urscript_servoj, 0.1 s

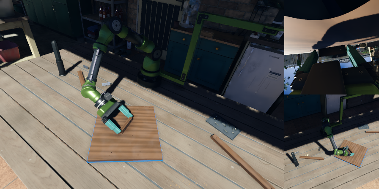R joints 23 53 21 97 24 73 21, 418 122 33, -12 84 -53, -99 -15 0, 94. Camera 792 431 593, -67 -40 -62, -57 82 8
servoj([0.4069, 0.9169, 0.3637, 1.6862, 0.4212, 1.2759, 0.3724])
rq_move(0)

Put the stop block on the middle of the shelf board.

rq_move(19)
